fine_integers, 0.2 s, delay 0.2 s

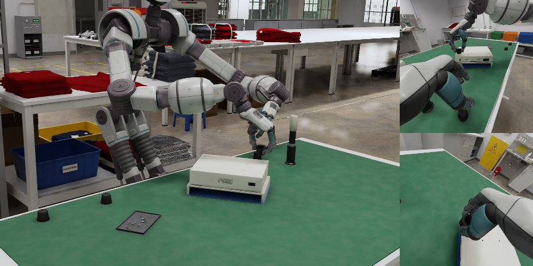R 848 -284 151, -7 17 -98, 100 -1 -7, 29, tips 22 33 153, 34 82 154, 9 83 154. L 698 -18 135, -34 -40 -85, -58 80 -14, 56, tips 21 -20 153, 33 -96 154, 9 -96 154. Base. Camera 1620 -2029 715, -50 83 -26, 85 52 3
84807,-28407,15138,-21159,-20848,-1064,2908,2191,3277,15285,3368,8156,15389,891,8293,15416,69804,-1826,13529,7612,-25356,3996,5585,2106,-1977,15342,3347,-9568,15425,884,-9636,15413,0,0,0

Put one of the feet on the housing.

86502,-30377,14516,-22149,-22190,-18,1423,2254,4408,15029,3231,7525,15237,826,7727,15229,69937,-1166,12089,10990,-25248,1351,5599,2111,-1956,15342,3344,-9563,15425,884,-9628,15413,12,9,-3
